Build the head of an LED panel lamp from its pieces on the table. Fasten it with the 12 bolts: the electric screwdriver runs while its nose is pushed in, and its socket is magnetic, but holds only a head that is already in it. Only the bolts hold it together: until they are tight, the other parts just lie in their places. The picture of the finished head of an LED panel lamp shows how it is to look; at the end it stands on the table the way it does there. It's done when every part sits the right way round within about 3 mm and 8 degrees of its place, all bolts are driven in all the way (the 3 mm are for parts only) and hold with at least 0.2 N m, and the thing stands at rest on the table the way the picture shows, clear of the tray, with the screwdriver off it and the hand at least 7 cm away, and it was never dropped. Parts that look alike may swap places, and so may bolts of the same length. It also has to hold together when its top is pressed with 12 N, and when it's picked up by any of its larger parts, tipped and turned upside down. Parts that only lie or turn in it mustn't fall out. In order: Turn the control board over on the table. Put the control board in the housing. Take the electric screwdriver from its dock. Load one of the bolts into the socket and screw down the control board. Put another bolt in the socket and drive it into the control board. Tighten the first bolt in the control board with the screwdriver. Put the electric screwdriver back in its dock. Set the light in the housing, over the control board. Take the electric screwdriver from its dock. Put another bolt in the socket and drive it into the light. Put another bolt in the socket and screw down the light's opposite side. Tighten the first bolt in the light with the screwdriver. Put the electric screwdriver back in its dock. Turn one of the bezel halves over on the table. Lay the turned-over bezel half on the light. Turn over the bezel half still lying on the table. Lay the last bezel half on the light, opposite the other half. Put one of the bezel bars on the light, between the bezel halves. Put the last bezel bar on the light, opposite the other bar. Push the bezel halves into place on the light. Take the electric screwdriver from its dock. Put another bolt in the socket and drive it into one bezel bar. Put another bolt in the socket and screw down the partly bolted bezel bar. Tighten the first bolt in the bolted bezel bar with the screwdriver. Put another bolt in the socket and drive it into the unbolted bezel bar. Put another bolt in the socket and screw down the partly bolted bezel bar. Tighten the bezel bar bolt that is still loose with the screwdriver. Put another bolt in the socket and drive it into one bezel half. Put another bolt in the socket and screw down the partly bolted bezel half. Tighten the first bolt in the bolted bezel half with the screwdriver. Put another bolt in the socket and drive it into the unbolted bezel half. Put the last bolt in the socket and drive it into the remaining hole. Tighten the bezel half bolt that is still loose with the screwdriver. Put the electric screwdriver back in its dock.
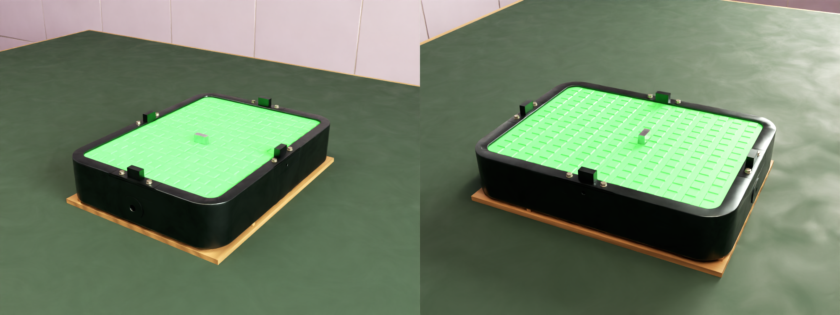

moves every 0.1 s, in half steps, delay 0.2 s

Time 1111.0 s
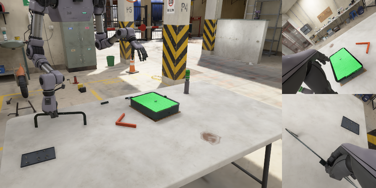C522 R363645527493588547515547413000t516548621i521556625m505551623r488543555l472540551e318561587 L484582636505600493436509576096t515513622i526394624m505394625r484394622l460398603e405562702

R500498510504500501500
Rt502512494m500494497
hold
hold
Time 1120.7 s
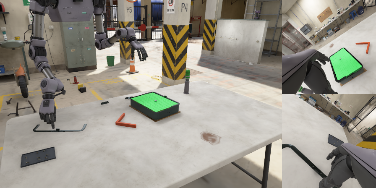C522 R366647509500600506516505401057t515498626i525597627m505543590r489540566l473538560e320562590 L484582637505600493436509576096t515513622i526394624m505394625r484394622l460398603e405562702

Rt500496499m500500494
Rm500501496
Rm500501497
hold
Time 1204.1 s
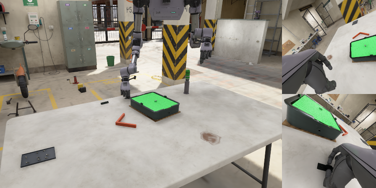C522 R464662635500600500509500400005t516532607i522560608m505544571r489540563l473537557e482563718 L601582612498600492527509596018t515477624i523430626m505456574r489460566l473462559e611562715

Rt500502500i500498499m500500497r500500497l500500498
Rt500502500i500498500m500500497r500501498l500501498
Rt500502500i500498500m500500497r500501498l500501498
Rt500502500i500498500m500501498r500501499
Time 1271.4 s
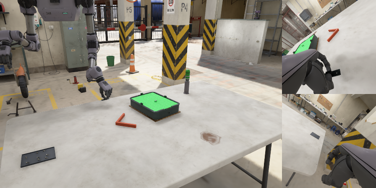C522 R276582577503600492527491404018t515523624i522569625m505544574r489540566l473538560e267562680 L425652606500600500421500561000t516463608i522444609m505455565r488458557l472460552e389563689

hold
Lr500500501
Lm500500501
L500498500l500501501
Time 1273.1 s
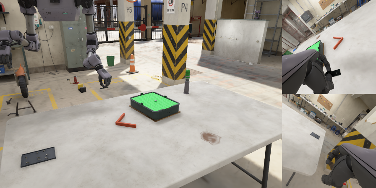C522 R276582577503600492527491404018t515523624i522569625m505544574r489540566l473538560e267562680 L425628606500600500421500561000t516463608i522445609m505456567r488458559l473461554e386562698

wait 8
B501503499
B503510496
B506520493
B510531489
B513541486
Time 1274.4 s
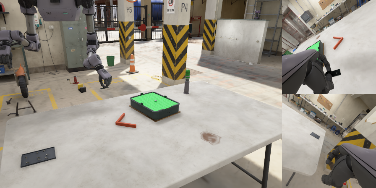C522 R277581577503600492526491404018t515523624i522569625m505544574r489540566l473538560e270562680 L427629604500600500421500562000t516463608i522445609m505456567r488458559l473461554e390562697

R502502499 B516548483
B518555481
B520560479
B521564477
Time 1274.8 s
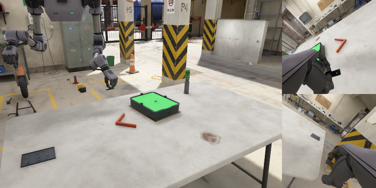C522 R291582575503600492522491403018t515523624i522569625m505544574r489540566l473538560e290562678 L442629596500600500424500565000t516463608i522445609m505456567r488458559l473461554e411562689

B521566476
B521565477
B521563478
B521561478
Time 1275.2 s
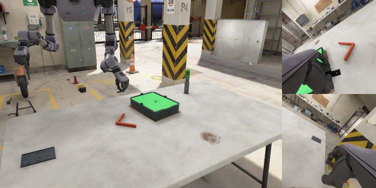C522 R312582572502600491516491402018t515523624i522569625m505544574r489540566l473538560e318562675 L464628582501600500429500570000t516463608i522445609m505456567r488458559l473461554e439562677

B518555480
B516550482
B514543485
B511534488
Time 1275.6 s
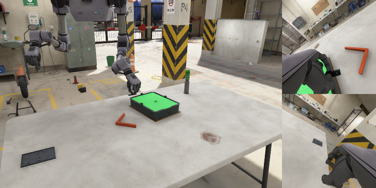C522 R331582567501600491509491401018t515523624i522569625m505544574r489540566l473538560e342562670 L483628568500600500433500575000t516463608i522445609m505456567r488458559l473461554e463562665

B507524491
B504513495
B502506498
B501508498
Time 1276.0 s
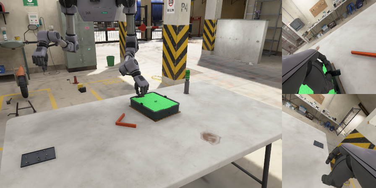C522 R341582565501600491506491401018t515523624i522569625m505544574r489540566l473538560e354562667 L493628561500600500436500577000t516463608i522445609m505456567r488458559l473461554e474562659

B501517494
B502529490
B504540487
B505549483
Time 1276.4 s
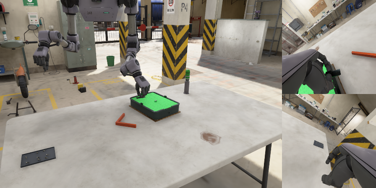C522 R344582564501600491505491401018t515523624i522569625m505544574r489540566l473538560e360562667 L496629559500600500437500577000t516463608i522445609m505456567r488458559l473461554e481562657

B506556480
R502500500 B507562479
B507566478
B508568476
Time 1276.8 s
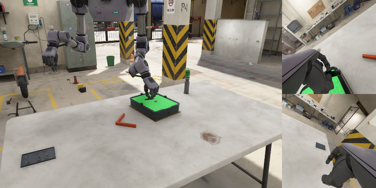C522 R360582564501600491500491400018t515523624i522569625m505544574r489540566l473538560e383562665 L512629550501600500441500581000t516463608i522445609m505456567r488458559l473461554e503562648

B508567476
B507568477
B506564479
B506560479
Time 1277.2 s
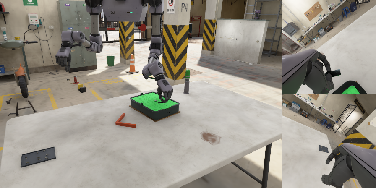C522 R382582561500600491493491401018t515523624i522569625m505544574r489540566l473538560e412562660 L533629537500600500447500585000t516463608i522445609m505456567r488458559l473461554e531562635

B506553481
B505546484
B504536488
B503527490
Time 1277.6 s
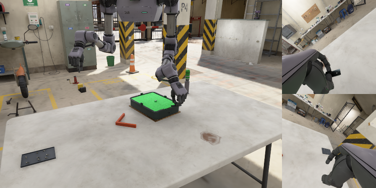C522 R402582557500600491487491401018t515523624i522569625m505544574r489540566l473538560e436562655 L550628524501600500452500588000t516463608i522445609m505456567r488458559l473461554e553562624

B502517494
hold
hold
hold
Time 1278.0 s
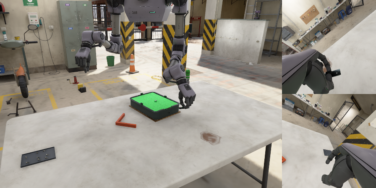C522 R409582556499600491485491402018t515523624i522569625m505544574r489540566l473538560e444562653 L557628519500600500454500589000t516463608i522445609m505456567r488458559l473461554e560562619

hold
hold
hold
hold
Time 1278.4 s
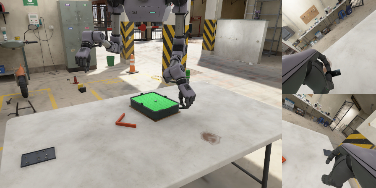C522 R409582556499600491485491402018t515523624i522569625m505544574r489540566l473538560e443562653 L556628519500600500454500589000t516463608i522445609m505456567r488458559l473461554e560562619

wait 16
L500500502500504500500
L499500506500510500500
L496502509498518500500
L493502511498524501500
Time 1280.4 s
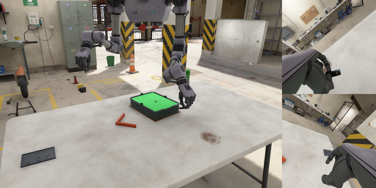C522 R409582556499600491485491402018t515523624i522569625m505544574r489540566l473538560e443562653 L556629519500600500456500590000t516463608i522445609m505456567r488458559l473461554e560561620

L491502512498530501500
L492502515498536501500
L489504518496538501500
L489504518496536501500
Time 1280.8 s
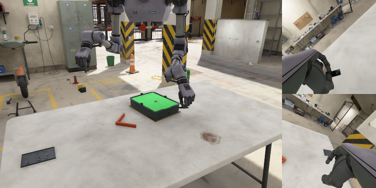C522 R409582556499600491485491402018t515523624i522569625m505544574r489540566l473538560e443562653 L555629522500600498474501597000t516463608i522445609m505456567r488458559l473461554e564560624

L487504518498538501500
L488502516498538501500
L490504516498536501500
L489506518498536501500
